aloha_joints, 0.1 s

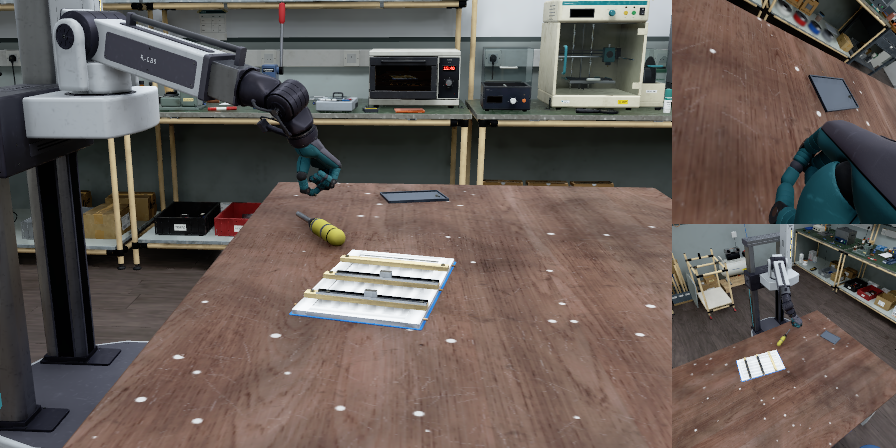R joints 24 76 51 27 -69 -83, 564 -145 801, -8 -17 -98, 63 76 -18, 0, tips 18 43 103, 20 55 103, 7 32 72, -8 29 66, -17 31 58. Torso joints 645. Base. Camera 745 -1701 1165, -8 96 -26, 100 8 0
[0.410, 1.331, 0.051, 0.469, -1.199, -1.454, 0.00, 0.018, 0.043, 0.103, 0.020, 0.055, 0.103, 0.007, 0.032, 0.072, -0.008, 0.029, 0.066, -0.017, 0.031, 0.058, 0.645, 0.000, 0.000, 0.000]

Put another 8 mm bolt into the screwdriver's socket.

[0.419, 1.345, 0.063, 0.395, -1.246, -1.312, 0.00, 0.019, 0.045, 0.101, 0.020, 0.053, 0.102, 0.007, 0.032, 0.072, -0.009, 0.030, 0.064, -0.016, 0.031, 0.059, 0.645, 0.000, 0.000, 0.000]
